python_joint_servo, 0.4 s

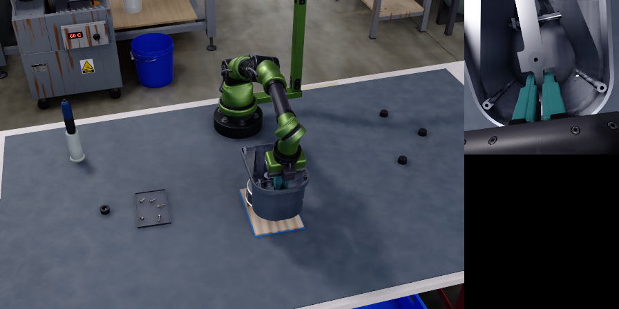R joints -3 55 -16 39 -34 128 -50, 522 -20 171, -26 1 -96, 4 100 0, 10. Camera 1641 -423 1209, -76 19 -62, 25 97 -2
arm.servo_j([-0.055, 0.965, -0.273, 0.677, -0.600, 2.238, -0.876])
arm.gripper.move(0.010)

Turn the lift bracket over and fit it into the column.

arm.servo_j([-0.059, 0.960, -0.268, 0.710, -0.577, 2.195, -0.850])
arm.gripper.move(0.000)
